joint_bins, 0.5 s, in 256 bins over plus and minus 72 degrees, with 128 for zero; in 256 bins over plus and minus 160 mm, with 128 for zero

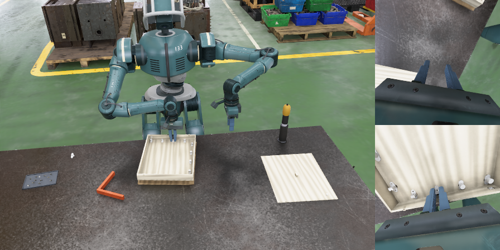R joints 56 17 -86 109 -123 94 98, 318 0 41, 0 0 -100, -13 -99 0, 9. L joints 90 65 -99 116 -94 82 -38, 399 281 151, 0 1 -100, -100 0 0, 39. Torso joints 389. Base. Camera 1712 16 1035, -84 4 -55, 7 100 -4

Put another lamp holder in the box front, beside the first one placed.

128 128 128 128 128 128 128 0 128 128 128 128 128 128 128 90 128 128 128 128
